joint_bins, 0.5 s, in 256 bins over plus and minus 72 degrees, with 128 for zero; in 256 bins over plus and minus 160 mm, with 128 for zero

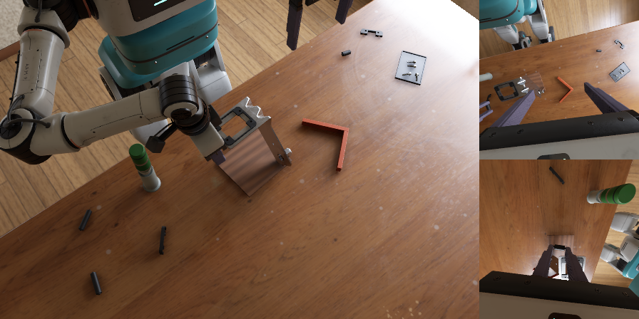R joints 85 35 -70 101 -86 96 -23, 454 -96 976, 0 21 -98, -100 2 0, 31. L joints -32 133 56 110 128 -91 52, 376 230 1097, 0 0 -100, 0 100 0, 128. Torso joints 331. Base. Camera 868 -302 1828, -38 25 -89, 55 83 0

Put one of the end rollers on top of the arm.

147 105 109 118 143 135 130 55 129 129 129 127 129 127 128 255 123 128 128 128
